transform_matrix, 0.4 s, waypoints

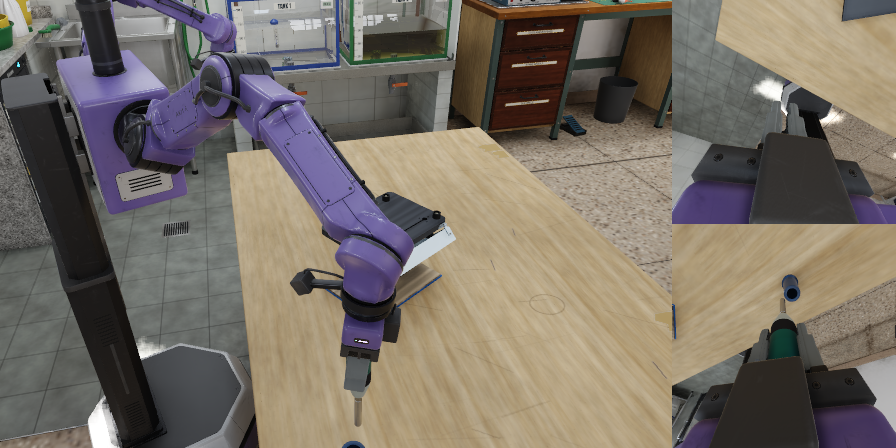R 180 -772 246, -7 6 -100, -62 -79 -1, 35. L 400 299 263, 0 0 -100, 0 -100 0, 10. Base. Camera -98 -1206 827, 42 73 -55, 86 -51 -1
right matrix: 0.783 -0.618 -0.070 0.180 -0.615 -0.786 0.065 -0.772 -0.095 -0.007 -0.995 0.246; gripper: 0.035
left matrix: 1.000 0.001 -0.001 0.400 0.001 -1.000 -0.003 0.299 -0.001 0.003 -1.000 0.263; gripper: 0.010
base: 0.000 0.000 0.000

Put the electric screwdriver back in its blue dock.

right matrix: 0.760 -0.646 -0.074 0.162 -0.643 -0.763 0.064 -0.787 -0.097 -0.001 -0.995 0.242; gripper: 0.001
left matrix: 1.000 0.001 0.000 0.400 0.001 -1.000 -0.003 0.300 0.000 0.003 -1.000 0.263
